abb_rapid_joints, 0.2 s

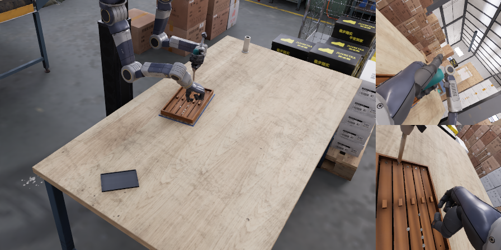R joints 7 28 -5 80 35 -89 -58, 527 -127 65, 0 0 -100, 48 88 0, 4, tips 18 33 106, 18 61 108, 6 44 75, -10 40 66, -21 39 60. L joints 36 -3 -34 94 100 -72 5, 398 -9 230, -29 -93 23, -96 29 -2, 0, tips 65 -97 78, 21 -42 86, 5 -34 77, -11 -31 69, -30 -50 77. Torso joints 575. Base. Camera 1277 -1450 1115, -40 68 -62, 83 55 7
T_ROB_R: MoveAbsJ [6.7,28.4,-5.0,79.6,34.9,-89.1,-58.1], vmax, fine, tool0;
T_ROB_R: g_MoveTo 3.8;
T_ROB_R: Set_thumb [17.5,33.5,106.3];
T_ROB_R: Set_index [18.3,60.8,107.9];
T_ROB_R: Set_middle [6.3,43.7,74.6];
T_ROB_R: Set_ring [-9.6,40.0,66.3];
T_ROB_R: Set_little [-21.2,39.1,59.6];
T_ROB_L: MoveAbsJ [36.0,-3.0,-33.9,94.5,99.9,-71.6,5.3], vmax, fine, tool0;
T_ROB_L: g_MoveTo 0.0;
T_ROB_L: Set_thumb [64.6,-96.6,78.0];
T_ROB_L: Set_index [21.1,-42.0,86.4];
T_ROB_L: Set_middle [4.7,-33.9,76.6];
T_ROB_L: Set_ring [-10.9,-30.6,69.2];
T_ROB_L: Set_little [-29.8,-50.5,77.4];
Set_torso [574.9];
Set_base [0.0,0.0,0.0];

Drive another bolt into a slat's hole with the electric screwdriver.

T_ROB_R: g_MoveTo 4.0;
T_ROB_R: Set_thumb [17.2,33.8,106.4];
T_ROB_R: Set_index [18.1,60.0,107.7];
T_ROB_R: Set_middle [6.3,43.8,74.7];
T_ROB_R: Set_ring [-9.6,40.0,66.4];
T_ROB_R: Set_little [-21.1,39.1,60.4];
T_ROB_L: MoveAbsJ [36.0,-3.4,-33.8,94.4,99.6,-71.7,4.7], vmax, fine, tool0;
T_ROB_L: Set_thumb [64.7,-95.4,79.7];
T_ROB_L: Set_index [21.5,-42.6,81.4];
T_ROB_L: Set_middle [4.9,-36.0,71.9];
T_ROB_L: Set_ring [-11.0,-31.8,66.9];
T_ROB_L: Set_little [-29.6,-51.2,77.1];
Set_base [0.1,-0.2,0.0];
